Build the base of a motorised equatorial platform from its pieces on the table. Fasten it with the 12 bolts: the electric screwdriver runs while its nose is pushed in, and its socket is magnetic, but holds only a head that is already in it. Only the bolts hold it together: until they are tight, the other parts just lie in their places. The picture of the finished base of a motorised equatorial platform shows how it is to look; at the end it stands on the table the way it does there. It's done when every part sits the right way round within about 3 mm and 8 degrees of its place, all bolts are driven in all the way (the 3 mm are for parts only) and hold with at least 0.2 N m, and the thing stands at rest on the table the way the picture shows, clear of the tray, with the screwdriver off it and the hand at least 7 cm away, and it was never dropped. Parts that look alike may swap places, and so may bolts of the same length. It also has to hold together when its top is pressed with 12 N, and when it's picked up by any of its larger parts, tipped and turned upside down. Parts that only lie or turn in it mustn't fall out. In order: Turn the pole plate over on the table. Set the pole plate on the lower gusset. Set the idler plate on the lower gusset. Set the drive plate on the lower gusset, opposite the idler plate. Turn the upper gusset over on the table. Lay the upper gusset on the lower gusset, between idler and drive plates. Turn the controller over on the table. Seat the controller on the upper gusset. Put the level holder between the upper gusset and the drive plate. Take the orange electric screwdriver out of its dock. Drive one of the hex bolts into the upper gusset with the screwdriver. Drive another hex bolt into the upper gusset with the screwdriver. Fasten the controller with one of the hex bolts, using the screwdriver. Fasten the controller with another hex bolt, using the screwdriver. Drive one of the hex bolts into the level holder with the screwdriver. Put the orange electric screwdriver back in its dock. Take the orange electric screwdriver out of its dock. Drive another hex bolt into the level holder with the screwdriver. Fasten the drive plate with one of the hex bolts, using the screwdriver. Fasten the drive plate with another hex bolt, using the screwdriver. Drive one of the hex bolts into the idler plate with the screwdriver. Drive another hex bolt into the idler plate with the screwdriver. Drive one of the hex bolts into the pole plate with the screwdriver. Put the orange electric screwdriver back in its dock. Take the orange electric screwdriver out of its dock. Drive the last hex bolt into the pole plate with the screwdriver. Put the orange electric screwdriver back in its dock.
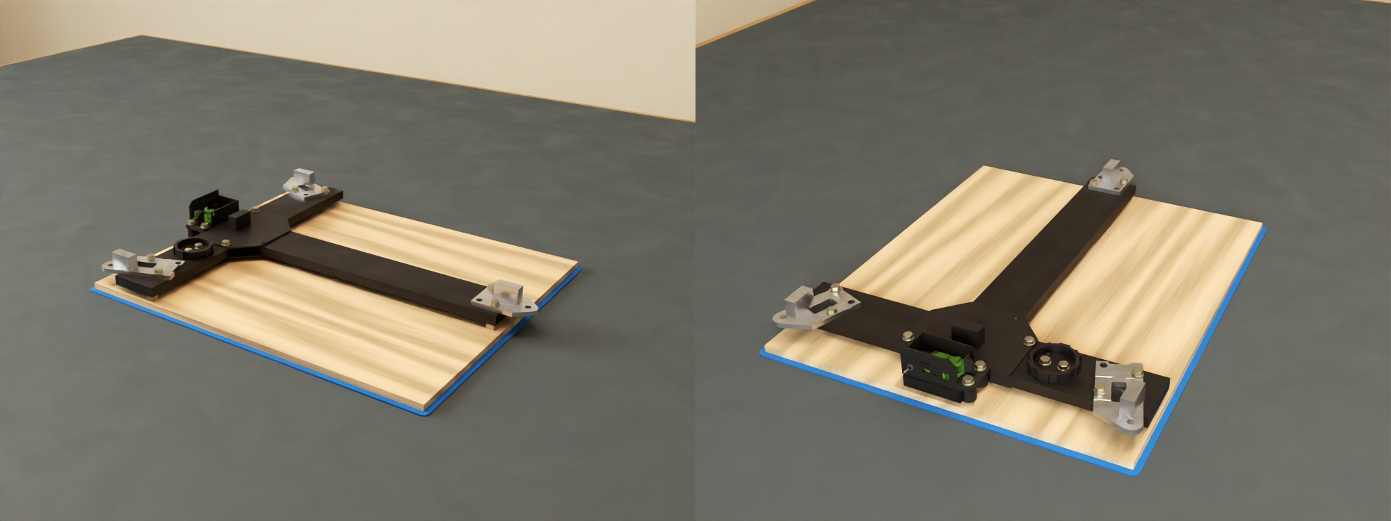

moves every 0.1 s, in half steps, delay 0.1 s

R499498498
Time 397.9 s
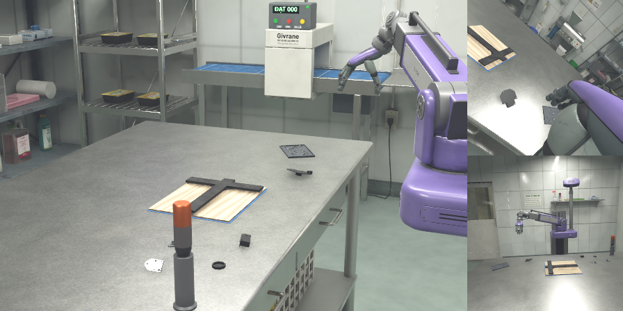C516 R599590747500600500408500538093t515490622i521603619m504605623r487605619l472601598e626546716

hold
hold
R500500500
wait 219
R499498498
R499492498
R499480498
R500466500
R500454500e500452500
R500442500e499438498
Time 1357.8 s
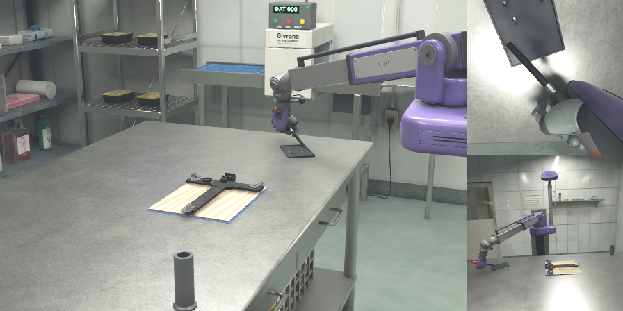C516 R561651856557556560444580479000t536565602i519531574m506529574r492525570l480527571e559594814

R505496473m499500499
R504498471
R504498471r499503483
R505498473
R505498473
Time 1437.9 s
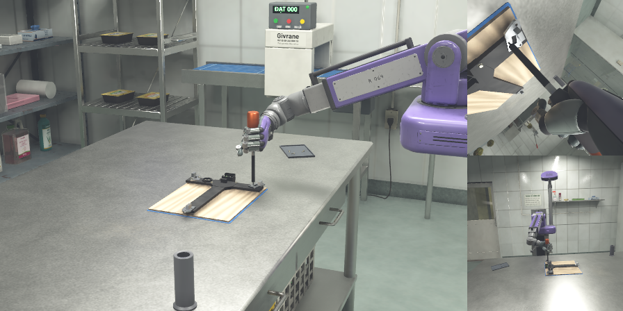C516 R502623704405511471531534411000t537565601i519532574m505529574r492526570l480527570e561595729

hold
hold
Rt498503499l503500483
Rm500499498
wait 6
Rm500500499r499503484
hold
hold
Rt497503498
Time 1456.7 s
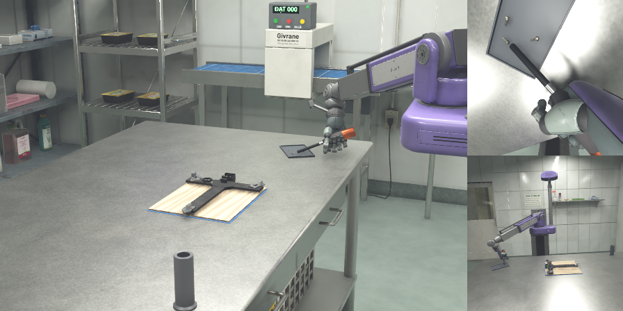C516 R586650786492528404503596528000t536565602i519531573m506529574r492526570l480527570e601601803

Rl503500483
R500498500
hold
Ri501499496
hold
hold
hold
Rm499500499
hold
hold
hold
hold
Rm500501498
hold
hold
Rm501500499
Rl503500483
hold
hold
hold
hold
hold
hold
hold
Rt497502498m500499498
hold
hold
hold
hold
Rt498501500
hold
hold
hold
Rt498502500m499500499
hold
Rr499503483
Rt499502500
hold
Rm501500499
Rt498502498
Rt498503498r500503483
hold
hold
hold
Rm500501499
hold
hold
Rm500500498
Rt498503498
hold
Rl504500482
hold
hold
hold
Rt498502499
hold
Rm500499498l503500482
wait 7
Rm499500499
hold
hold
Rm500500499
hold
hold
Rt498502500m501500499
hold
hold
hold
R498498501503498501500
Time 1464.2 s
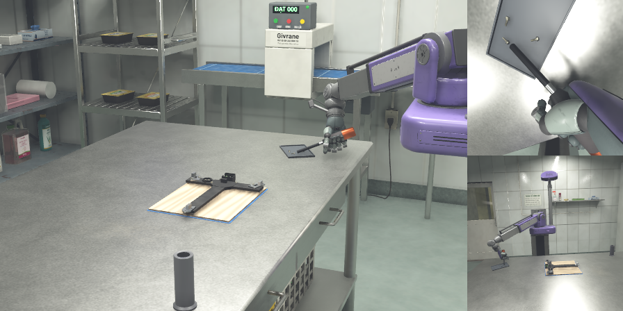C516 R586650786492529405503596528000t536565602i519531574m506529574r492526570l480527570e601601803

R496500502502496504500
R495504503501496502500
R494506501t498503498
R491504500
R485500501
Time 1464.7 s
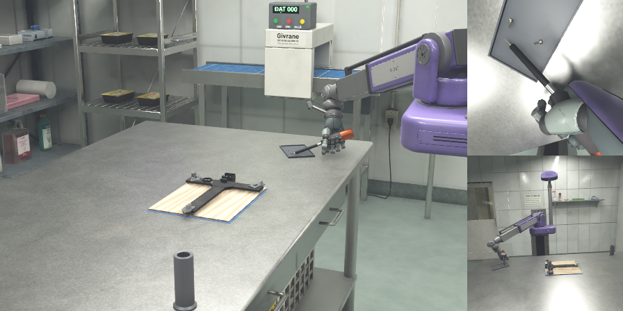C516 R585651786494528404501596528000t536565602i519531574m506529574r492526570l480527570e600602804

R479498499i500500495
R479498497502504499500
R482498491502510499500
R485496483502518499500i501499496m499501498
R487496477500522500500
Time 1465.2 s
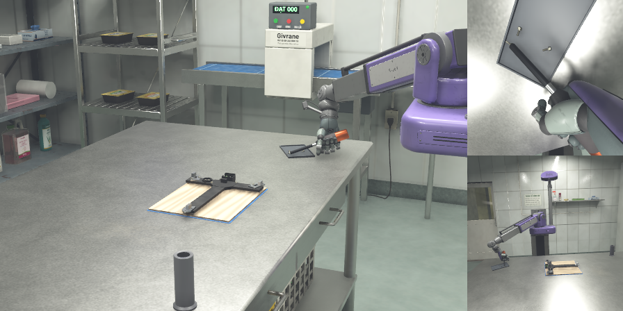C516 R580652785489529405503596529000t536565602i519532573m506529574r492526570l480527570e597602803

R489496477500522500500
R487496477502524499500
R485496478502524499500
R485498478502524499500
R483498479501522502500m501500499
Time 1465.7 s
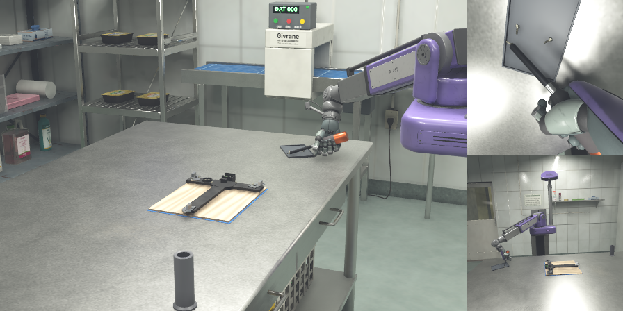C516 R575651779469529409509596527000t536565602i519532573m505529574r492526570l479527570e600602795

R482498480501522502500
R482500482502524499500m501499499
R482500482502524499500
R482498484502522499500
R481498487500522500500i501498496
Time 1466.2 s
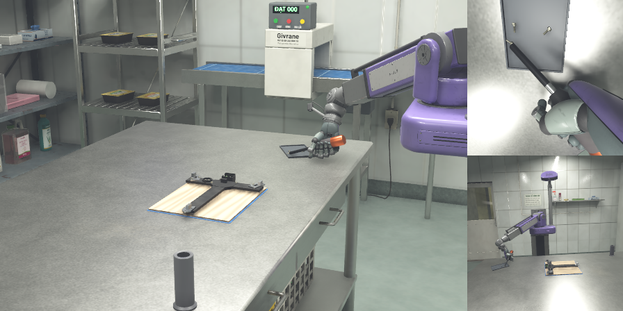C516 R569652775450529418514596525000t536565602i519532573m506529574r492526570l480527570e602602786

R478498486500524500500m500500498
R476498487501524497500
R477496489501524497500
R477496493500524500500
R477498493500524500500m499500499
